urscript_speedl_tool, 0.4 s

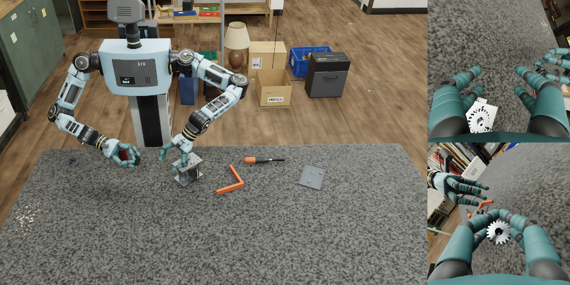R -339 988 1091, 88 34 -33, -47 63 -62, 0, tips 19 -4 129, 19 6 130, -19 26 131, -19 -26 131. L -189 982 1066, -59 74 -33, -79 -44 42, 54, tips 19 35 131, 19 -35 131, -19 -35 131, -19 35 131. Base. Camera 1146, 0 63 77, 100 0 0

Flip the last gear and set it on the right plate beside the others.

speedl(in_tool([0.054, -0.049, -0.059, 0.11, 0.00, 0.62]), a=5) # right
rq_move(255) # right
set_thumb([0.000, 0.000, 0.000]) # right
set_index([0.000, 0.000, 0.000]) # right
set_middle([0.000, 0.000, 0.000]) # right
set_ring([0.000, 0.000, 0.000]) # right
speedl(in_tool([0.010, 0.091, 0.055, -0.37, 0.51, 0.30]), a=5) # left
rq_move(135) # left
set_thumb([0.000, 0.000, 0.000]) # left
set_index([0.000, 0.003, 0.000]) # left
set_middle([0.000, 0.003, 0.000]) # left
set_ring([0.000, -0.003, 0.000]) # left
set_base([0.000, 0.000, 0.000])
